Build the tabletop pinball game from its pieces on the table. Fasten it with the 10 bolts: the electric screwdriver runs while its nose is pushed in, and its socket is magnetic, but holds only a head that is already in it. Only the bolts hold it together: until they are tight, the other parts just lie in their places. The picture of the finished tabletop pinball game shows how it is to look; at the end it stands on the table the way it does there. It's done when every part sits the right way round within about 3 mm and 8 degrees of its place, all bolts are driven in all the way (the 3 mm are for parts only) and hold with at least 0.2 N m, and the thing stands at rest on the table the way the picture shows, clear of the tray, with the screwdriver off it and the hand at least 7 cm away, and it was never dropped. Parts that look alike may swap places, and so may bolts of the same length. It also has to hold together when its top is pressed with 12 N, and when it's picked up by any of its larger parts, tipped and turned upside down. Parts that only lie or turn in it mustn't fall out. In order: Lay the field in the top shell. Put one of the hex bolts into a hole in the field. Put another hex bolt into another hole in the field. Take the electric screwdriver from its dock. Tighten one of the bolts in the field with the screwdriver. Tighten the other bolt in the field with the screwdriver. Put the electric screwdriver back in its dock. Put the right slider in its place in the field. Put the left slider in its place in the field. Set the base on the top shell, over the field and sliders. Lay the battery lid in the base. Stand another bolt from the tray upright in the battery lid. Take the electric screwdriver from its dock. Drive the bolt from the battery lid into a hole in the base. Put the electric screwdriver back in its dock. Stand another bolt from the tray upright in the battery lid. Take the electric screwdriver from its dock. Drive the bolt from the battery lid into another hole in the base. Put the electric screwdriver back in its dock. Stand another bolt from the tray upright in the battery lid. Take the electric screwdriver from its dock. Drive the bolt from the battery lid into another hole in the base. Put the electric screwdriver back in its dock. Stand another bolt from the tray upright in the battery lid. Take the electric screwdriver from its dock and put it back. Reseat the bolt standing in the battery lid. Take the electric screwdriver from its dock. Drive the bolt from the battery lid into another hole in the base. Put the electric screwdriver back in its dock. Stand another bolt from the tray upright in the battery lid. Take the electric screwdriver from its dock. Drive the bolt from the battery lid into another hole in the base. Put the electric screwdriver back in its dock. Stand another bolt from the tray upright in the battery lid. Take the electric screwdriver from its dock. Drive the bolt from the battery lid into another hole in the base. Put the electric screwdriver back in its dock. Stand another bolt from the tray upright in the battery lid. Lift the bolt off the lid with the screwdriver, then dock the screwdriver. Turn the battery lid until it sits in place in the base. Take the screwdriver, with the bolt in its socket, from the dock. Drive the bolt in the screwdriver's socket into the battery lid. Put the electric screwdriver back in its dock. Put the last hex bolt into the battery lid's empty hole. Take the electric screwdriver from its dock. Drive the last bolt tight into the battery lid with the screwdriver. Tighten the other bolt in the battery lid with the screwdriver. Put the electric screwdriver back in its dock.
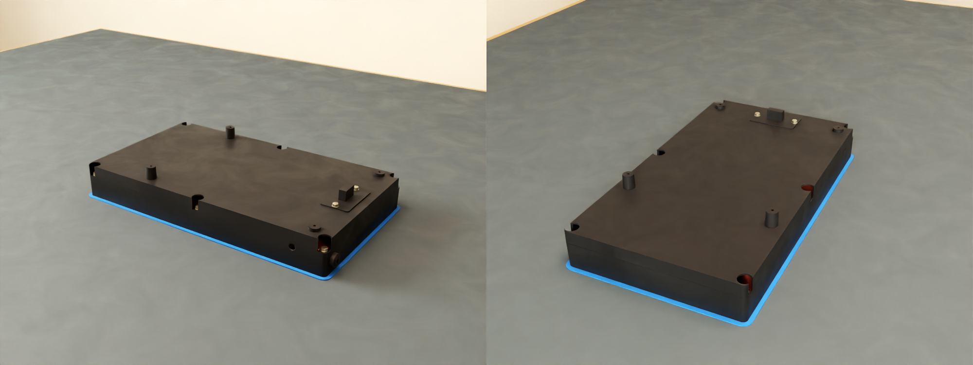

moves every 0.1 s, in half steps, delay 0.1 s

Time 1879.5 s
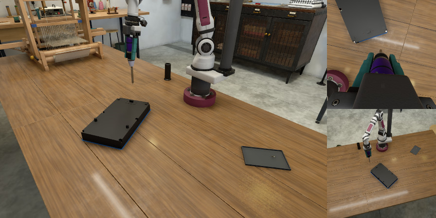C532 R464582490489598486422501562035

R488516413497448501500
R493522440497464501500
R496526469497482501500
R497518487499492502500
hold
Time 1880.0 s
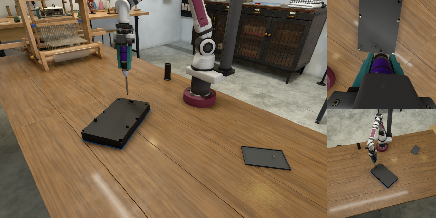C532 R460587471496598482404501529035

hold
hold
hold
hold
hold
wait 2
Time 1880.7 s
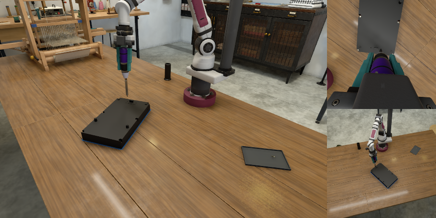C532 R460588471495598482404501528035

hold
hold
hold
hold
hold
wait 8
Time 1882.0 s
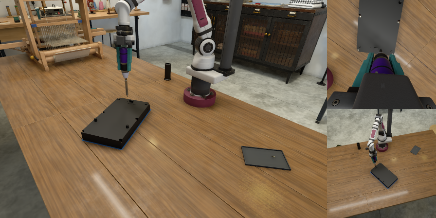C532 R460588471495598482404501528035

hold
hold
hold
hold
hold
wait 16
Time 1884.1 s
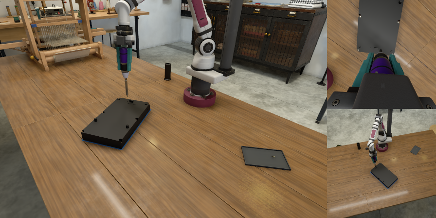C532 R460588471495598482404501528035

hold
hold
hold
hold
hold
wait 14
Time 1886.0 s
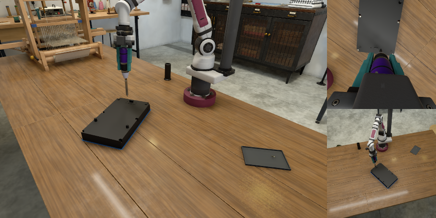C532 R460588471495598482404501528035

hold
hold
hold
hold
hold
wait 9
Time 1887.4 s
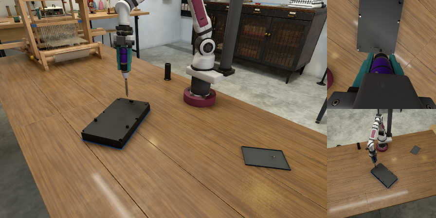C532 R460588471495598482404501528035

hold
hold
hold
hold
hold
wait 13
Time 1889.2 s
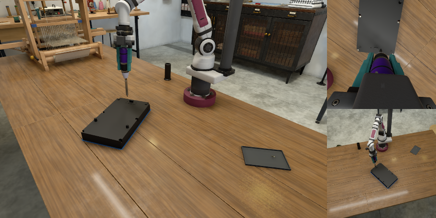C532 R460588471495598482404501528035

hold
hold
hold
hold
hold
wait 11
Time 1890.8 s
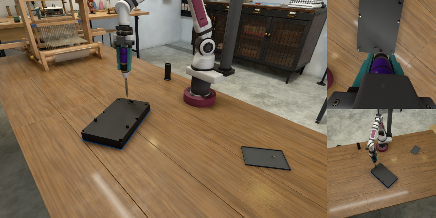C532 R460588471495598482404501528035

hold
hold
hold
hold
hold
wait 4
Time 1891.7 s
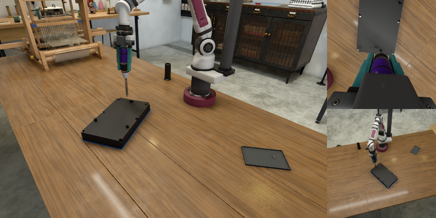C532 R460588471495598482404501528035

hold
hold
hold
hold
hold
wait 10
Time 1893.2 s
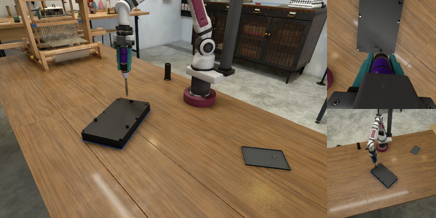C532 R460588471495598482404501528035

hold
hold
hold
hold
hold
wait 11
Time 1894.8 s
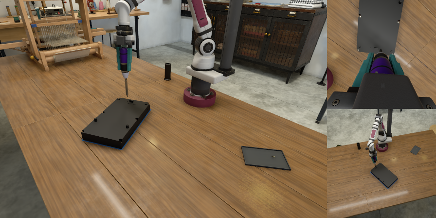C532 R460588471495598482404501528035

hold
hold
hold
hold
hold
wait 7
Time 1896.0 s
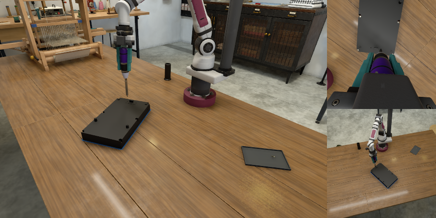C532 R460588471495598482404501528035

hold
R500510500
R498524499
R496526500
R496518503
R499512502
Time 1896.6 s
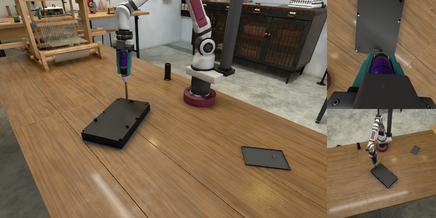C532 R460593471496598482404501528035

R502510501
R502506501
hold
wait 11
R500500500
R498496499
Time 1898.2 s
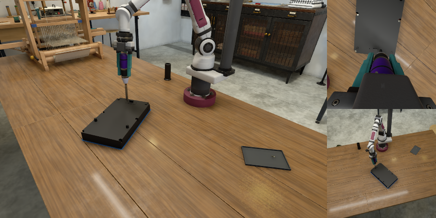C532 R460595471495598481404500528035

hold
R501496498
R503498499
R503500499
R500502500
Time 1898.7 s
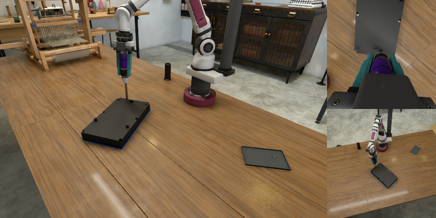C532 R460594470495598482404501528035

R499502502
hold
hold
R500498500
hold
hold
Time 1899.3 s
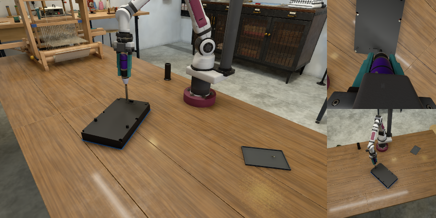C532 R460595471495598482404501528035

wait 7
R500500500
R502502501
R502502501
R502502501
R502504501
R500506500
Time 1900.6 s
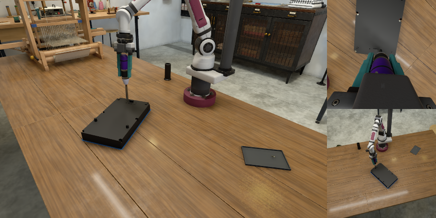C532 R460596471495598481404500528035

hold
hold
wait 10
R500506500
R500510500
R500512500
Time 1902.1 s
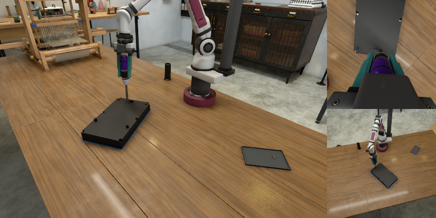C532 R460596471495598482404501528035

R501510498
hold
R502508501
hold
R499508502
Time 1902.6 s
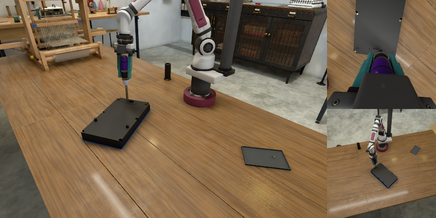C532 R460597471495598481404500528035

hold
R498506499
R501506498
hold
R503504499
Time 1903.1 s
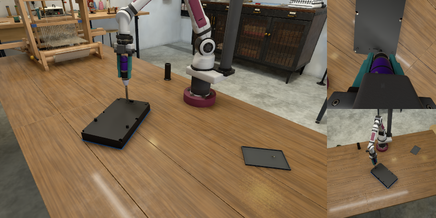C532 R460597471495598482404501528035

R502500501
R502498501
hold
R500502500
hold
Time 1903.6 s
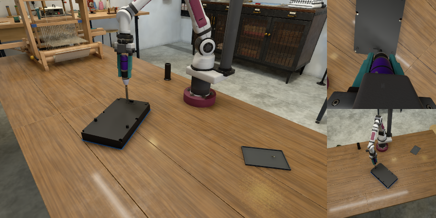C532 R460596471495598481404500528035

hold
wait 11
R500494500
R500474500
R498460499
R498474499
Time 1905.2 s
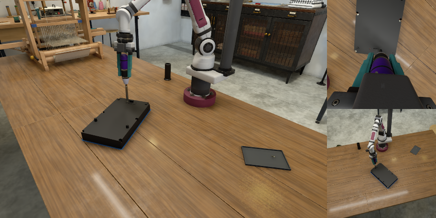C532 R460594471495598482404501528035

R500492500
hold
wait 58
R501492503500502500500
R500482509500504500500
R502476526500514500500
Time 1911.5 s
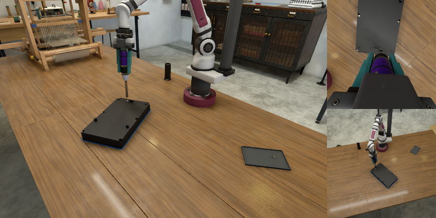C532 R460591471495598482404501528035

R507480556500532500500
R509484579501548498500
R512486591501556498500
R516484596501558498500
R520482596503558499500
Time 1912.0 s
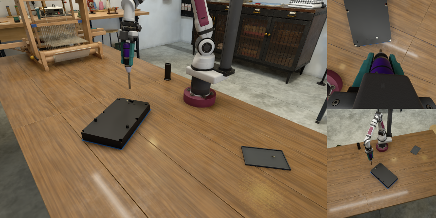C532 R462586487490598483418501558035

R523480595503558499500
R528482595501558498500
R533482598502560496500
R540482597504560497500
R546482595503558499500
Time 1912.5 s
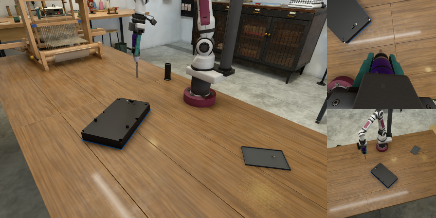C532 R470581514483598490461502592035

R549482593503558499500
R554484588502560496500
R556486587502560496500
R559486586501560498500
R561488583501562498500
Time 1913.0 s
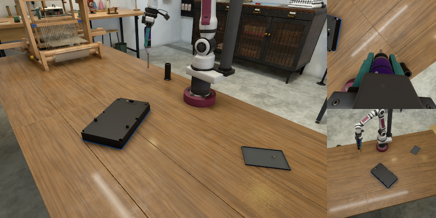C532 R484577538481598501515502599035

R564488580504562497500
R566488577504562497500
R568486573501562498500
R570482570501562498500
R562492559502556496500
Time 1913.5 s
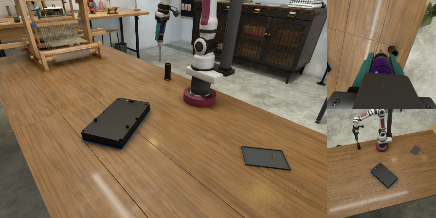C532 R502574559484598511567502574035

R546518542502540496500
R528540524501522498500
R514552507501510498500
R506560501
R503570499500500500500
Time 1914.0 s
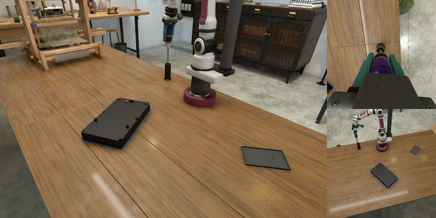C532 R513580569490598516587501550035

R503570499
R501564498
R499554497
R498542499
R498528499
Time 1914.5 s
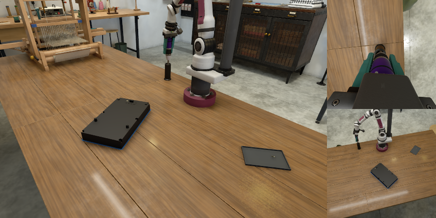C532 R513598569490598516587501549035

hold
hold
hold
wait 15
R500500500
R498506499
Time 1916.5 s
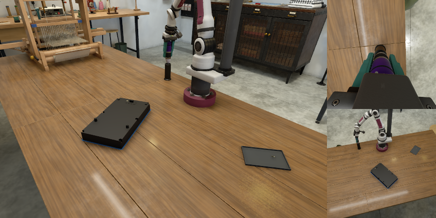C532 R513602569490598516587501550035

R497512496
R498514499
R500514500
R500508500
hold
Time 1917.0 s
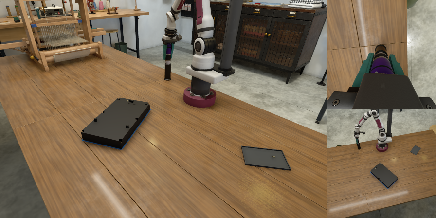C532 R513605568491598515587501549035

hold
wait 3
R499504502502500501517
hold
hold
R500500500
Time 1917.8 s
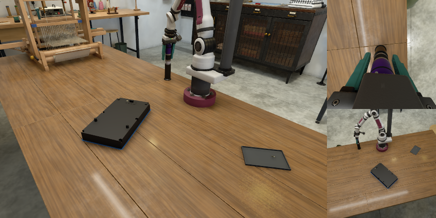C532 R513606568490598516587501550052

hold
hold
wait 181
R501498498
R505486489
R513470480
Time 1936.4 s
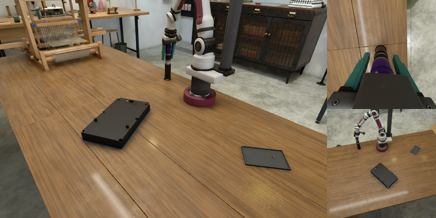C532 R513606568490598516587501550052

R521450464
R521440450498500499500
R502450440496500500500
R479468431496498500460
R455490425495498502460
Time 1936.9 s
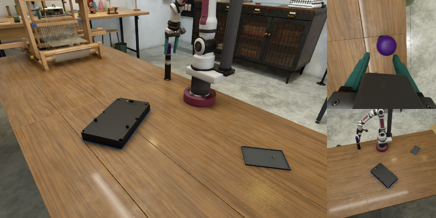C532 R516593557490598516587501549052

R439508422493498501460
R435516417490496502469
R438516414
R445514411492498503500
R451514407490498502500
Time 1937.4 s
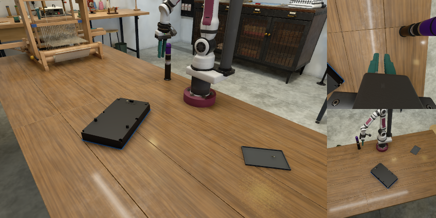C532 R501594536490599512586503551011

R454514405490496502500
R458514402490496502500
R464514399491498500500
R472512398491498500500
R479514397491496500500
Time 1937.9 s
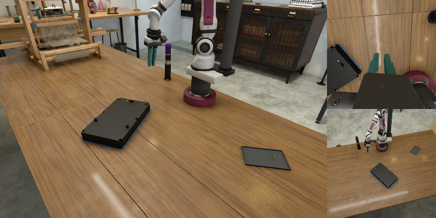C532 R490598511490599507585505552011

R486516396489496499500
R492516393490498497500
R499516392492498498500
R512516394492498498500
R522514396493498496500
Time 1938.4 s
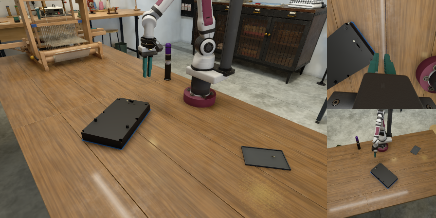C532 R486602482492600503584505554011

R528516397
R530520398495498497500
R532520397495496497500
R534518398496496495500
R539516401
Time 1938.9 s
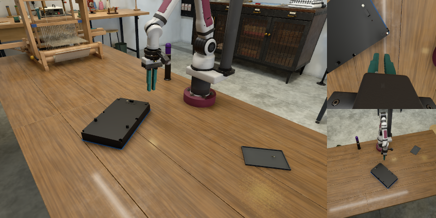C532 R493607455494600501583504555011

R547516407
R557514415497498496500
R564514418
R567516422
R570518426499498497500
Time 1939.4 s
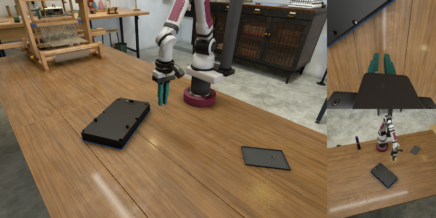C532 R507611431496600502583503556011

R576518427
R579516428
R583516430499500497500
R583516435501498498500
R586518438
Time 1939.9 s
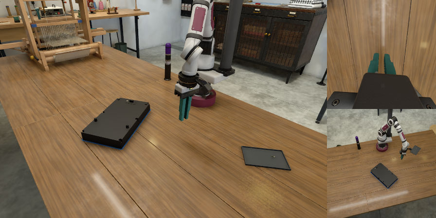C532 R527615412496600503582502557011

R588518442
R589518449
R588518455499498497500
R592518457501498498500
R595518459
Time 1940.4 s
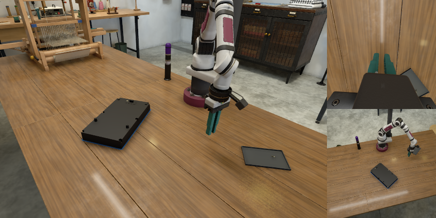C532 R550620397495600505581501558011

R601518466
R603518474501498498500
R603518479
R604518481
R602518485
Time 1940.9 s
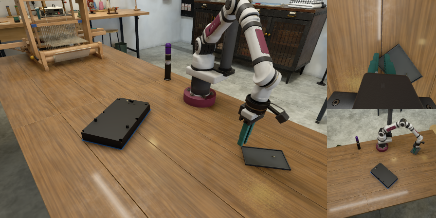C532 R577624389494600506581501559011

R599516488500498500500
R596518493
R585524496
R555532497
R526534498
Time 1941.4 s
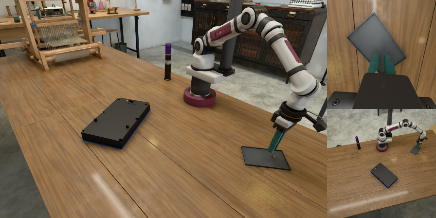C532 R602629386493600507580501560011

R509522500
R503506499
hold
hold
hold
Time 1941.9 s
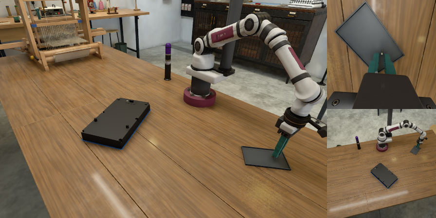C532 R606634386494600506580501560011

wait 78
R501504498
R502514496
R503520495
R504518497
R503514499
